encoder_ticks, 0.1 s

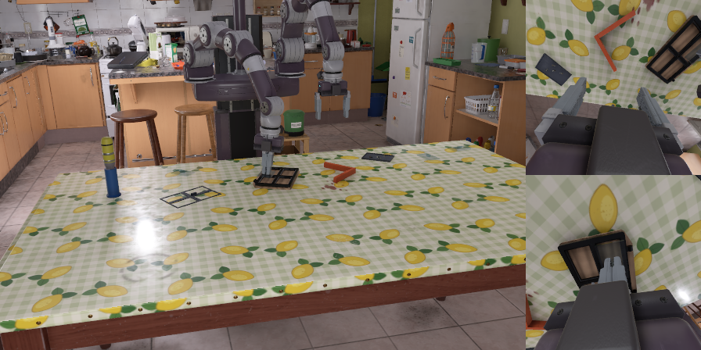R joints -24 61 26 55 -9 40 56, 511 -8 50, 1 -11 -99, -42 -90 9, 5. L joints 10 15 37 94 0 34 -10, 425 254 210, 0 0 -100, 0 -100 0, 94. Torso joints 752. Base. Camera 2122 -319 602, -93 17 -33, 19 98 -3
1770,2739,2348,2679,1944,2503,2688,5,2162,2220,2468,3114,2048,2437,1934,94,752,0,0,2048

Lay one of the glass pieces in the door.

1770,2741,2348,2677,1945,2499,2688,0,2162,2221,2468,3113,2049,2438,1933,94,752,0,0,2048
